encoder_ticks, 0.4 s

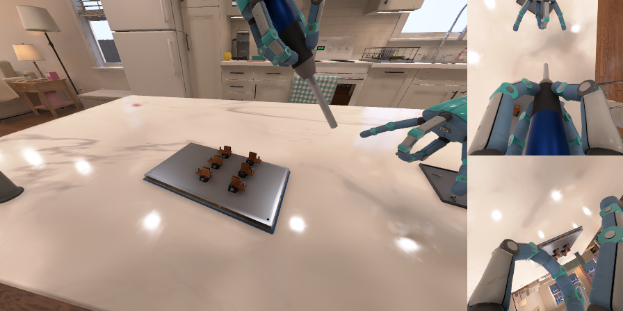R joints 29 47 -13 89 95 -97 -82, 438 -291 90, -14 66 -73, -24 70 68, 0, tips 0 -4 110, 84 0 118, 0 4 111, -84 0 117. L joints 82 28 -55 86 -78 72 -58, 448 -63 260, -13 -60 -79, -58 -60 55, 23, tips 0 20 121, 17 0 122, 0 -17 121, -20 0 122. Torso joints 410. Base. Camera 166 7 261, 83 7 -56, 8 -100 0
2377,2583,1903,3058,3125,939,1120,0,0,-4,110,84,0,118,0,4,111,-84,0,117,2981,2370,1418,3029,1157,2870,1393,23,0,20,121,17,0,122,0,-17,121,-20,0,122,410,0,0,2048

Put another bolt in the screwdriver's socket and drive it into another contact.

2350,2551,1927,3076,3144,945,732,0,0,-2,109,84,0,118,0,0,108,-84,0,117,2981,2371,1419,3029,1158,2870,1394,9,0,-9,102,-22,-1,88,-1,22,87,19,-2,90,410,0,0,2048
